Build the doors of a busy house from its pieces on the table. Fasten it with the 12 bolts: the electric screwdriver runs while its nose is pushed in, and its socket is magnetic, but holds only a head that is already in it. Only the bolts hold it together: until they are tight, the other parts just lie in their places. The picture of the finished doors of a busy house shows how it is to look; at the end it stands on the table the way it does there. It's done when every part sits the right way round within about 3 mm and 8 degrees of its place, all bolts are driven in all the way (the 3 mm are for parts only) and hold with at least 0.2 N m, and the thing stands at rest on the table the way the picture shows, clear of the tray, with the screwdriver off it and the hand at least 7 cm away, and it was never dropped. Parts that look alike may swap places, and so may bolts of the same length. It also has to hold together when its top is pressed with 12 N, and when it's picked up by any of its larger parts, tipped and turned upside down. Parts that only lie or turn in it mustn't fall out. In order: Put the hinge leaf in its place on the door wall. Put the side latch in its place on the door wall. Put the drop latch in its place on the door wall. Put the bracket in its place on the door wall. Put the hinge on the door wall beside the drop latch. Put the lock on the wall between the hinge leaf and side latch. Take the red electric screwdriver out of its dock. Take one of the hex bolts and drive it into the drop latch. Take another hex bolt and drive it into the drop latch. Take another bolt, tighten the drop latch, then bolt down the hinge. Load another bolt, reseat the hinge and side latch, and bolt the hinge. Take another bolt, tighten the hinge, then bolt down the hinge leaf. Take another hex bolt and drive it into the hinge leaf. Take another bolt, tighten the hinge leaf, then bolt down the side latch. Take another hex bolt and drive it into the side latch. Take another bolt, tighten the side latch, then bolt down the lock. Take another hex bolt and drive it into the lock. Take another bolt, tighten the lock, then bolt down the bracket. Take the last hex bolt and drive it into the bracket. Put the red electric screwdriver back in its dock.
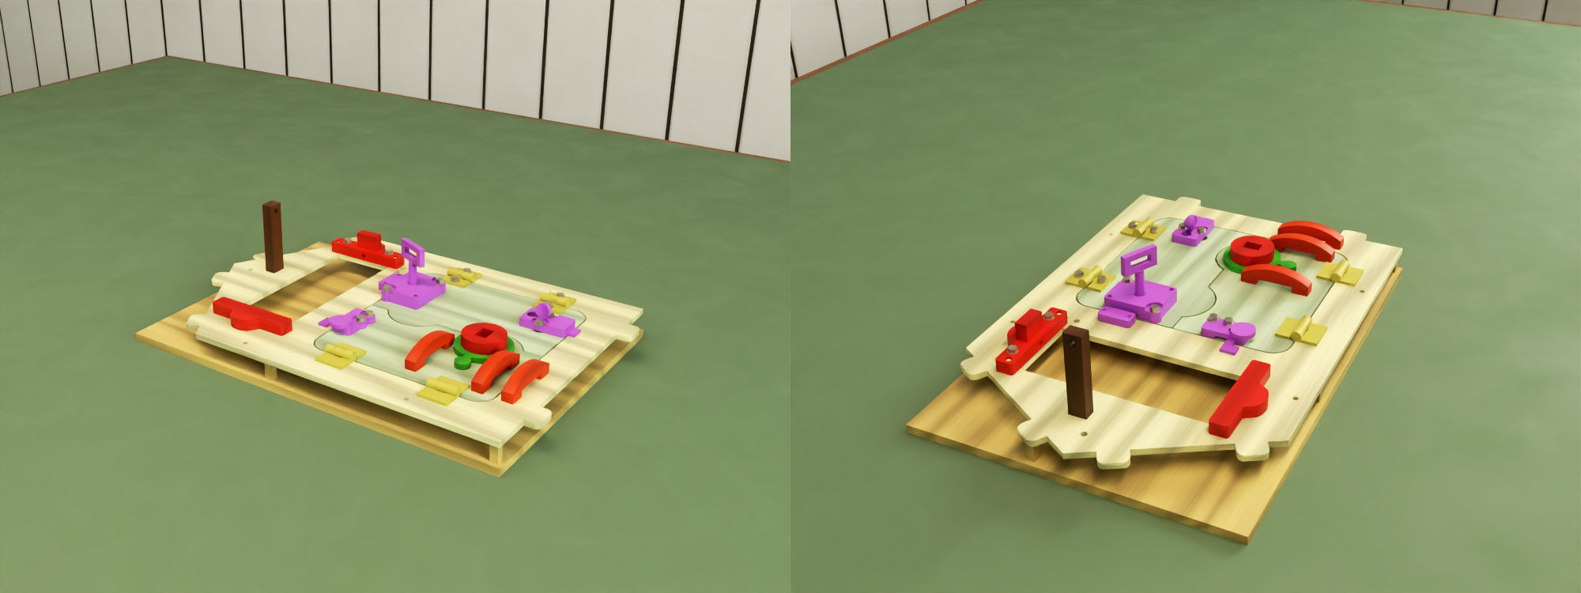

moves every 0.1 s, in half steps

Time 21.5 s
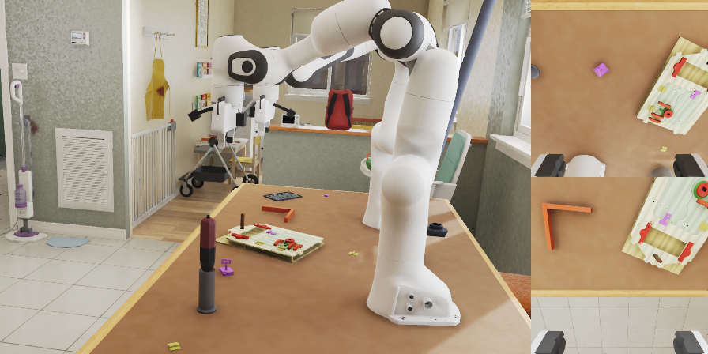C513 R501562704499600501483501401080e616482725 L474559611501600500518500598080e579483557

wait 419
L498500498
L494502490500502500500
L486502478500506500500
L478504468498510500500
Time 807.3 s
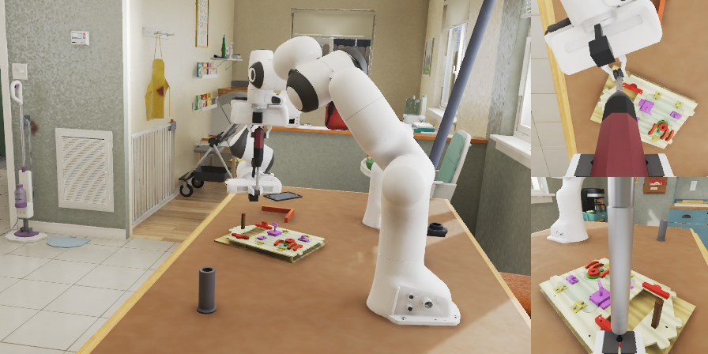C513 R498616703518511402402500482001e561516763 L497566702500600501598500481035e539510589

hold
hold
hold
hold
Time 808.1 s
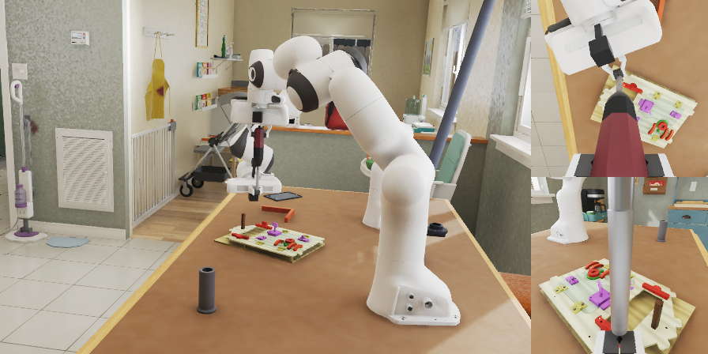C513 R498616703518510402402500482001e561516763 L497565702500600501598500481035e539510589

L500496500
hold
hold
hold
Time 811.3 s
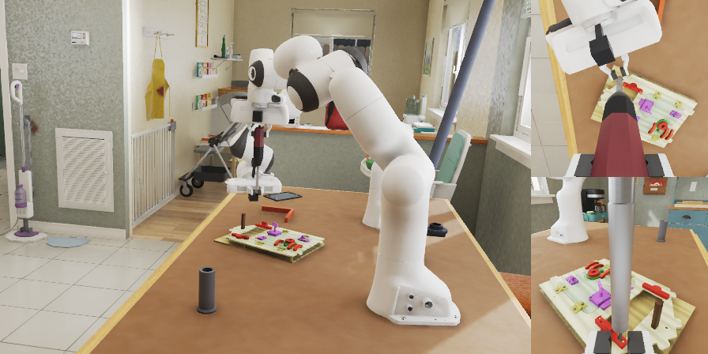C513 R498616703518510402402500482012e561516764 L497565702500600501598500481035e539509589

R496504520 L506490484
R494506540 L508488468
R498508562504500502500 L510498448e510464452
R504508574514500506500 L510512432
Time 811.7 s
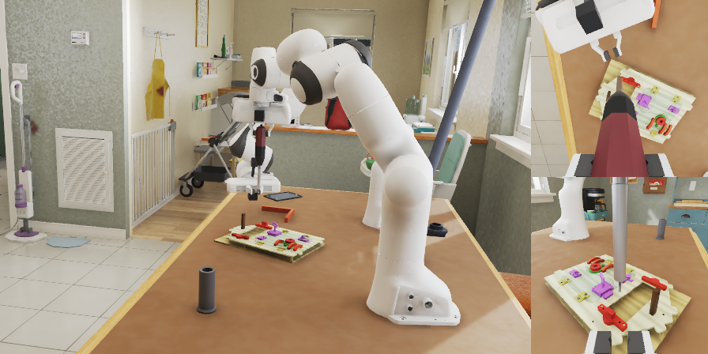C513 R497617711518512402402499482012e562517766 L499564696499600501598501481035e541504583

R512512586530500514500 L512522420
R520518594542498522500 L516530414
R525522602546498524500 L514538412
R527522604546496522500 L512538414
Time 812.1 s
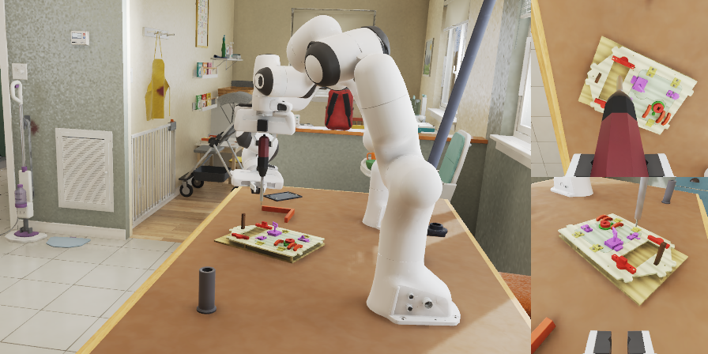C513 R500620728516535408402492481012e569508764 L502570680500600502598501481035e550494570

R527520604548496522500 L512534420
R527520602548494522500 L512530428
R527522602548494520500 L510526440
R525522602548492518500 L508524452
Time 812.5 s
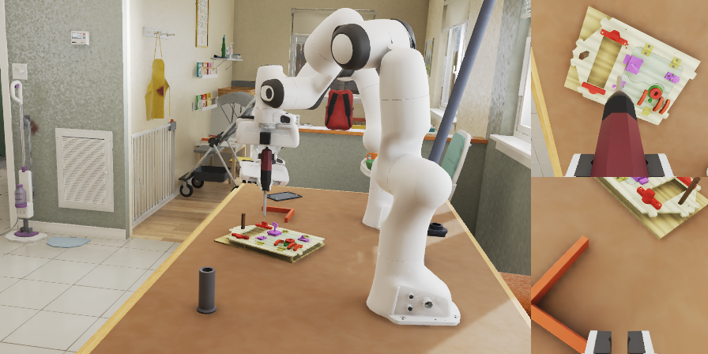C513 R507626754509569428405483472012e576501760 L504578663500600502598500481035e564487566

R525522602548492518500 L506522462
R527522602548492518500 L506522472
R529518604548490518500 L504520484
R527514600548490516500 L504518494
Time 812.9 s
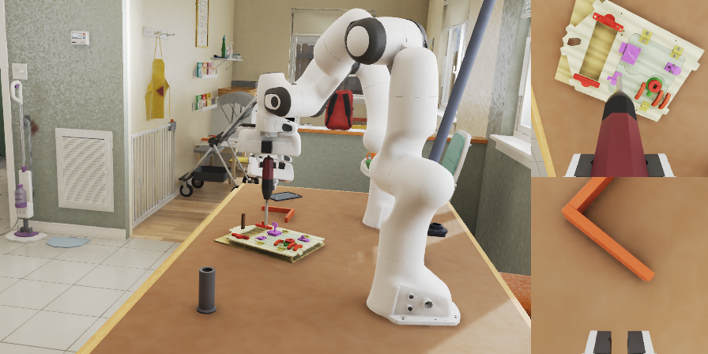C513 R512630776501590456410482460012e580497757 L506584656500600501598500481035e570485567

R524514592546492514500 L502516498
R520516580542492514500 L500512500
R516516566540492512500
R512516550534494508500
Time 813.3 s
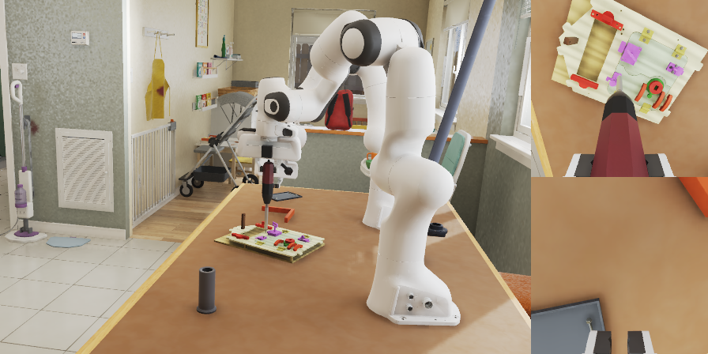C513 R517632794493599485414487450012e582496757 L506587656500600501598500481035e567486566

R508516540522496506500
R508518534512498504500 L500498500
R506520522
R504522510
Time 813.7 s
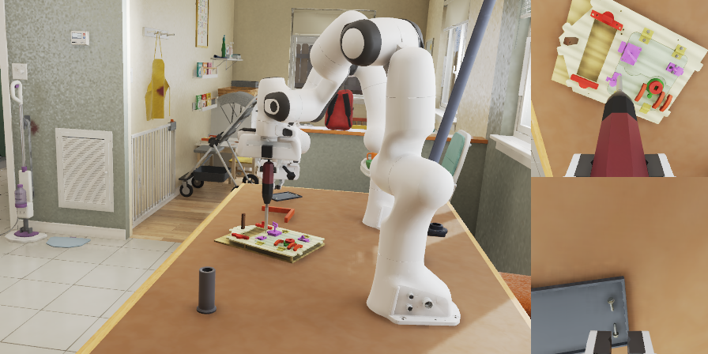C513 R518636802491599495416489447012e580498759 L506587656500600501598500481035e567486566

R502520504
R500512502e496508512
R500506500502500500500
hold
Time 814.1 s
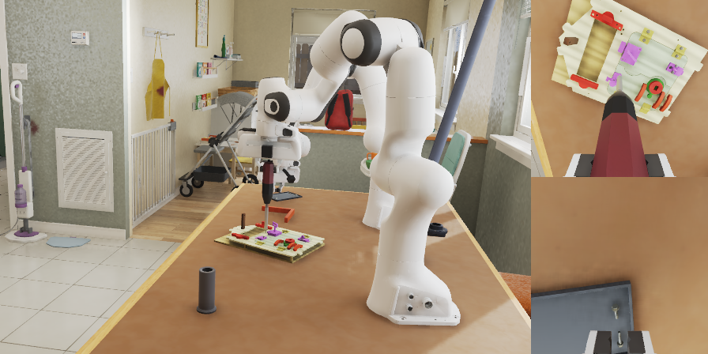C513 R518639802491599496416490447012e579500761 L506587656500600501598500481035e567486566

hold
hold
hold
hold
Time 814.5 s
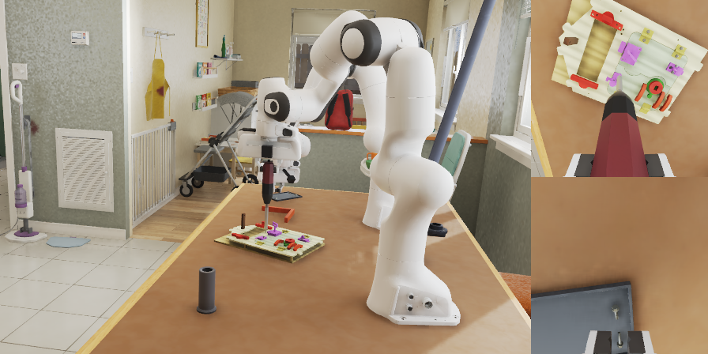C513 R518639802491599496416490447012e578500761 L506587656500600501598500481035e567486566

hold
hold
hold
hold
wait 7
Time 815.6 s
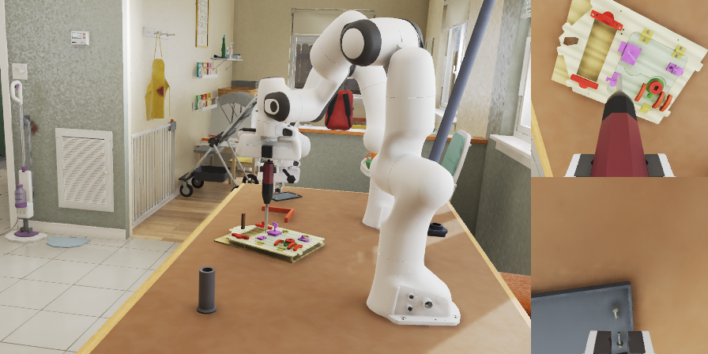C513 R518639802491599496416490447012e578500761 L506587656500600501598500481035e567486566

hold
hold
hold
hold
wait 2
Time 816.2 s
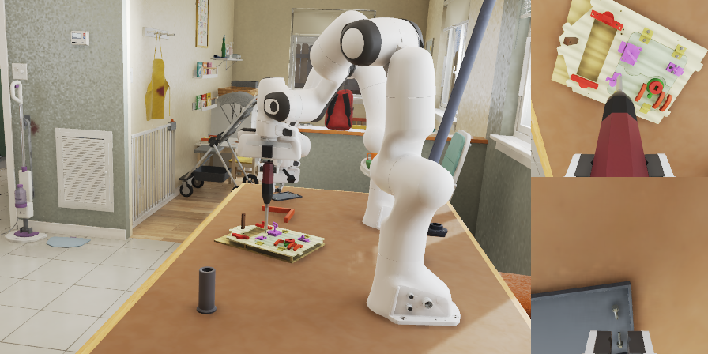C513 R518639802491599496416490447012e578500761 L506587656500600501598500481035e567486566

hold
hold
hold
hold
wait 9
